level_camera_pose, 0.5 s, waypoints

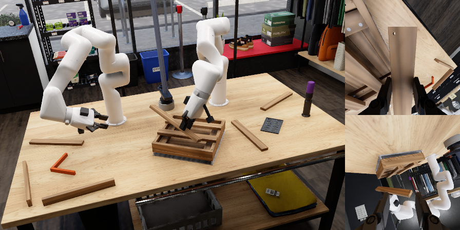R -381 750 1310, 87 42 26, -12 -34 93, 45. L 19 745 1236, -45 88 -14, -54 -39 -75, 37. Camera 946, -3 49 87, 100 6 0
R405688578587542526488466593045 L505686559455588486446461425037

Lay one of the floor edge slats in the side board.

R390692568573565523465507593042 L511696558493600497462495408001
